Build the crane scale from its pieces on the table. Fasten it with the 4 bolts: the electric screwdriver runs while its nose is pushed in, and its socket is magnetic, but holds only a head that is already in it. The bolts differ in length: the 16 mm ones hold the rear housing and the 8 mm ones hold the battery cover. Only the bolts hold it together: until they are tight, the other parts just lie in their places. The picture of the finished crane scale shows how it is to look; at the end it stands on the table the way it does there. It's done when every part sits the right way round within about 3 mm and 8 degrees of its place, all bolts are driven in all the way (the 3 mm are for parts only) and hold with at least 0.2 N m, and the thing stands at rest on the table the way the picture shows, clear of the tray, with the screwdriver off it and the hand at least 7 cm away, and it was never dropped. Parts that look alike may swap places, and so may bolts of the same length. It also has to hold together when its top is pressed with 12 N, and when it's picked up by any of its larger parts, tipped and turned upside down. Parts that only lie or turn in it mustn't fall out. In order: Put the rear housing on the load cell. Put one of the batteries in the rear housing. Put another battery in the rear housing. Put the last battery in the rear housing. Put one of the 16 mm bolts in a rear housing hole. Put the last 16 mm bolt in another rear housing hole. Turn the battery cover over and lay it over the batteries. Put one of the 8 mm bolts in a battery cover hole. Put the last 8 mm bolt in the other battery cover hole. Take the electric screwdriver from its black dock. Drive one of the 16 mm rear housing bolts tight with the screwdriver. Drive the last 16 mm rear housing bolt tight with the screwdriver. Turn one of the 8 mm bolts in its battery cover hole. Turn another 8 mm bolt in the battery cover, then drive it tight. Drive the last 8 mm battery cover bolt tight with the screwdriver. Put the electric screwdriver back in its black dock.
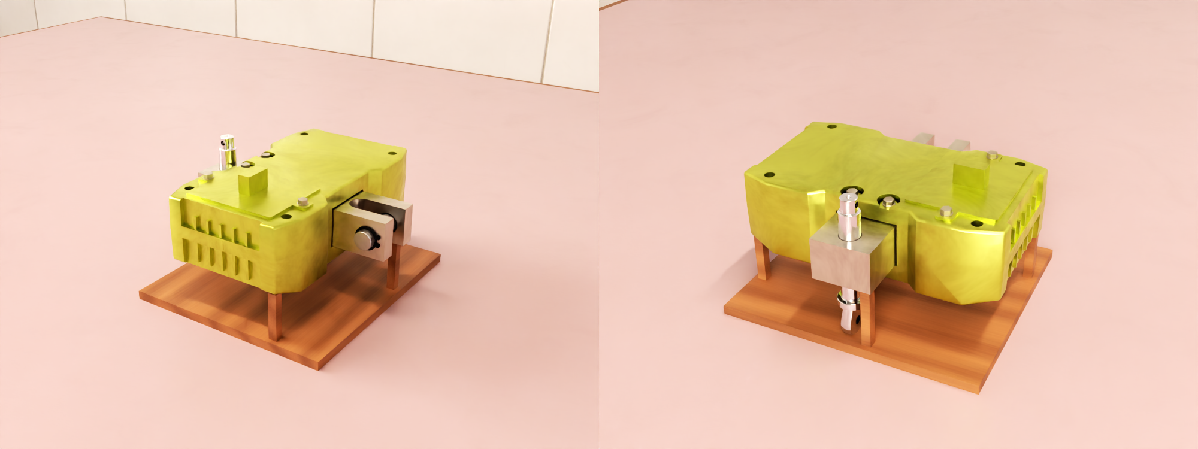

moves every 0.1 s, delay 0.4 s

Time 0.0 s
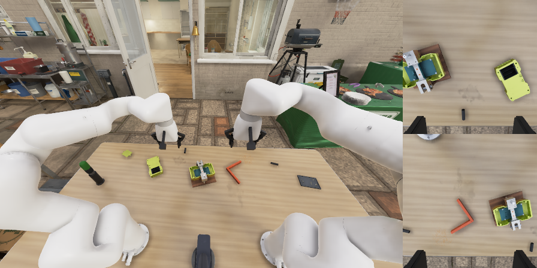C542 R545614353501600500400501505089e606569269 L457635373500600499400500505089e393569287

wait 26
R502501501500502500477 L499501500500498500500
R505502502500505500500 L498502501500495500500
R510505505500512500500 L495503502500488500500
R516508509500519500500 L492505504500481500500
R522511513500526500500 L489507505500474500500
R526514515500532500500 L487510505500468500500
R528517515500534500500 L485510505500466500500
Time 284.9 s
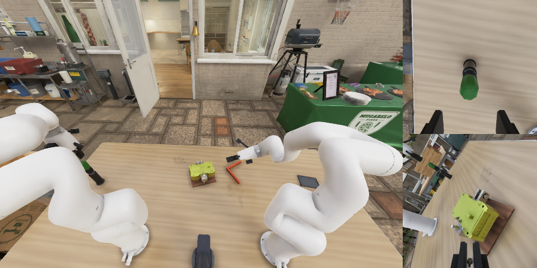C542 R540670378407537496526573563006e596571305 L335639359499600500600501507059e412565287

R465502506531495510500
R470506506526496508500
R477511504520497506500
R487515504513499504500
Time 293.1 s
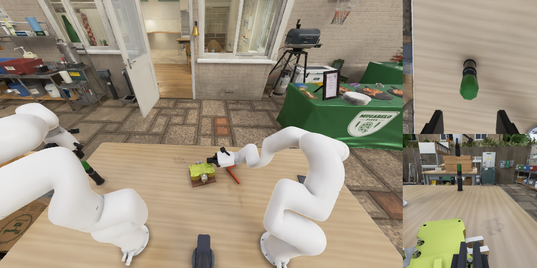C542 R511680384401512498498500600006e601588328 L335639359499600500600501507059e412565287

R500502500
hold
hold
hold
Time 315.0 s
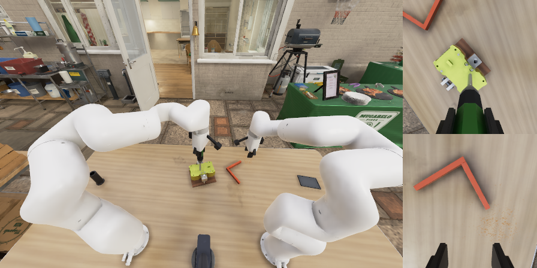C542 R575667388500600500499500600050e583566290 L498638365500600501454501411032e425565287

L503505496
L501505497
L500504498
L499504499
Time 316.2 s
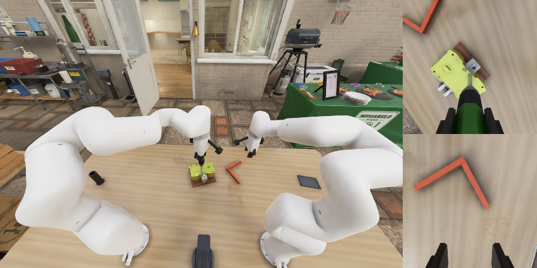C542 R575667388500600500499500600050e583566290 L499643363501600502454503411032e424565286

hold
hold
L498507498
hold
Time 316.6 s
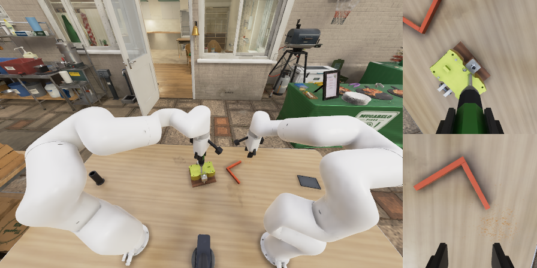C542 R575667388500600500499500600050e583566290 L499643363501600502454503411032e424565286

L498507499
L498507499
hold
L498507498
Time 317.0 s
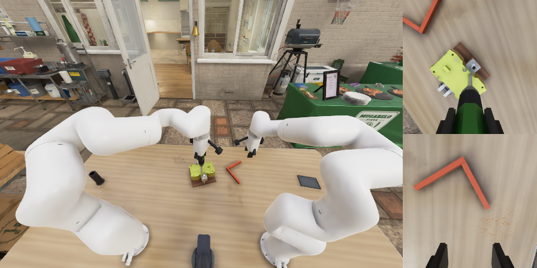C542 R575667388500600500499500600050e583566290 L499643363501600502454503411032e424565286

L498508498
hold
hold
hold
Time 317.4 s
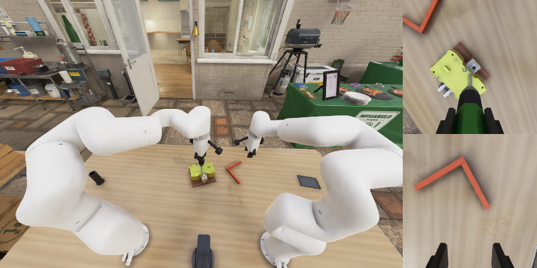C542 R575667388500600500499500600050e583566290 L499644363501600502454503411032e424565286

hold
L498508499
hold
hold
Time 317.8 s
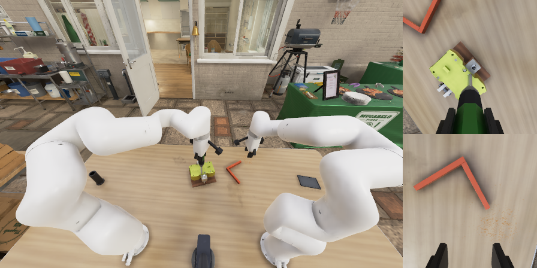C542 R575667388500600500499500600050e583566290 L499644363501600502454503411032e424565286

hold
hold
L497508498
hold
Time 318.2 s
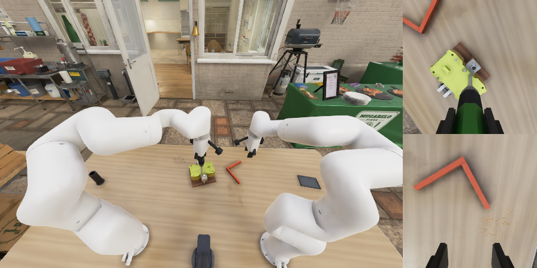C542 R575667388500600500499500600050e583566290 L499644363501600502454502411032e424565286

hold
hold
L498508499
hold
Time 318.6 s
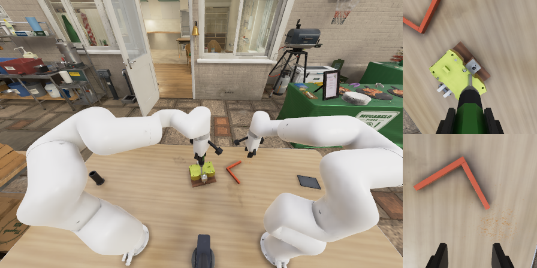C542 R575667388500600500499500600050e583566290 L499644363501600502454503411032e424565286

hold
hold
L498508498
hold
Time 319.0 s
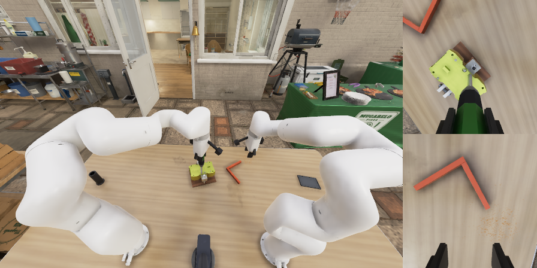C542 R575667388500600500499500600050e583566290 L499644363501600502454503411032e424565286

hold
hold
L497508499
hold
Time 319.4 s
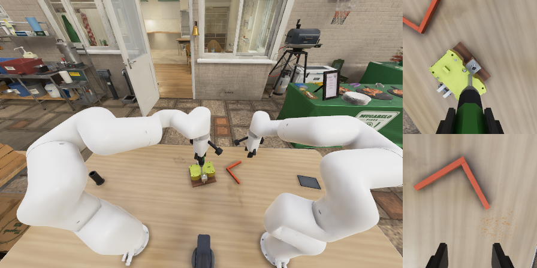C542 R575667388500600500499500600050e583566290 L499645363501600502454502411032e424565286

hold
L498508498
hold
hold
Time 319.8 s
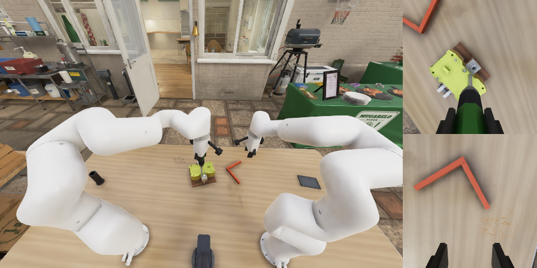C542 R575667388500600500499500600050e583566290 L499645363501600502454503411032e424565286

hold
L498507499
L498506499
L499503500
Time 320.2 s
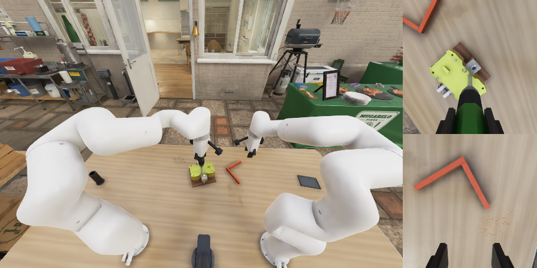C542 R575667388500600500499500600050e583566290 L499645363501600502454503411032e424565286

L499500500
L499497501
L499493501
L501488502
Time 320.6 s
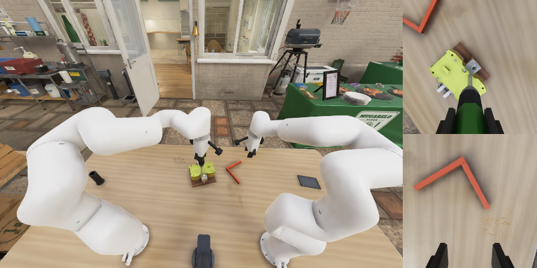C542 R575667388500600500499500600050e583566290 L499645363501600502454502411032e424565286

L503483503
L505486504
L506492505
L507495506
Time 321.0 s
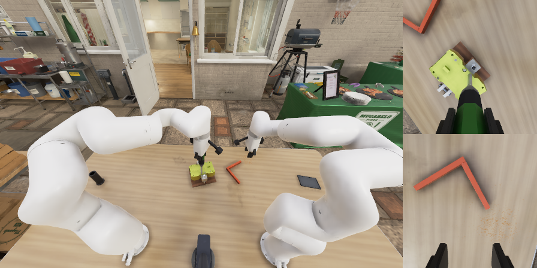C542 R575667388500600500499500600050e583566290 L499644363501600502454502411032e424565287

L506498505
L503500503
hold
hold
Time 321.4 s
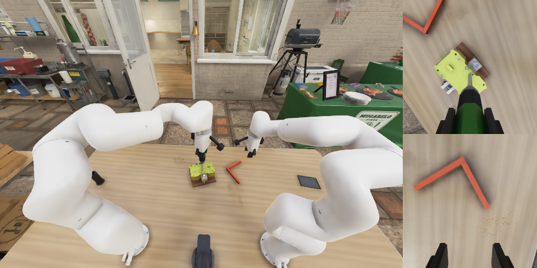C542 R575667388500600500499500600050e583566290 L501638365500600501454501411032e426565289

hold
hold
hold
hold
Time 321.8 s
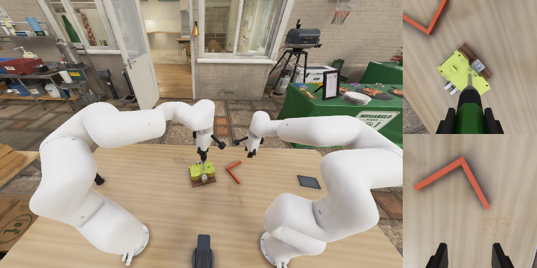C542 R575667388500600500499500600050e583566290 L502638366500600501454501411032e427565291

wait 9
L502501499
L503502498
L504503496
L505503496
L505505496
L503506497
L500505498
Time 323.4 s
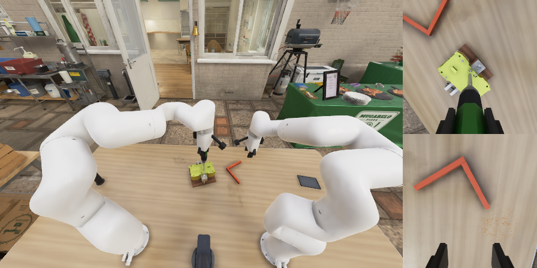C542 R575667388500600500499500600050e583566290 L503639366500600501454501411032e427565291

L499504498
L498505499
L498507499
L498508498
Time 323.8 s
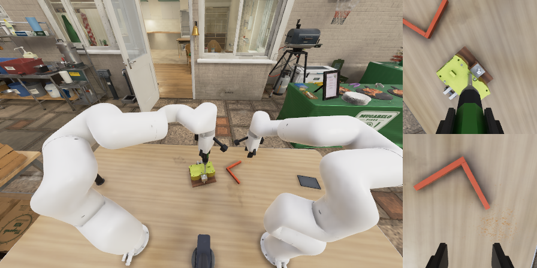C542 R575667388500600500499500600050e583566290 L505641364500600501454501411032e427565291

L498507498
L498507498
L497507498
hold
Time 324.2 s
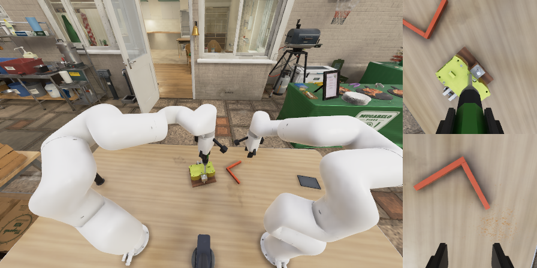C542 R575667388500600500499500600050e583566290 L505642364500600502454502411032e427565290

hold
hold
hold
L498507498
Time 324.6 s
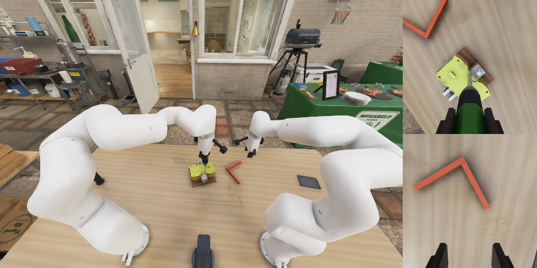C542 R575667388500600500499500600050e583566290 L504643364501600503454503411032e427565290

L497508500
hold
hold
L498509498
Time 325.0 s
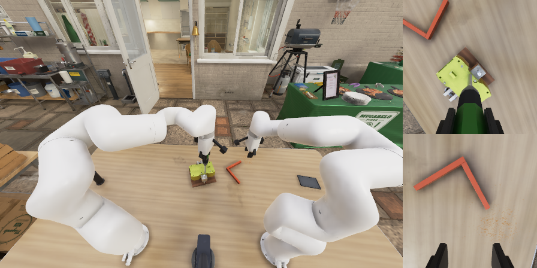C542 R575667388500600500499500600050e583566290 L505643363502600502454503411032e426565290

L496508500
hold
hold
hold
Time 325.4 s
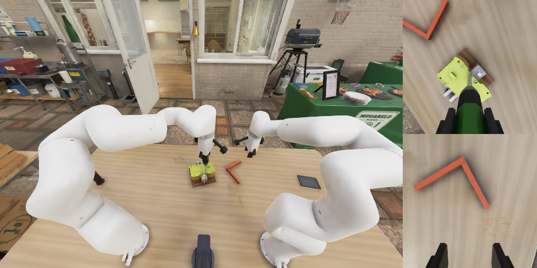C542 R575667388500600500499500600050e583566290 L505643363502600503454503411032e426565290

hold
hold
L498507499
hold
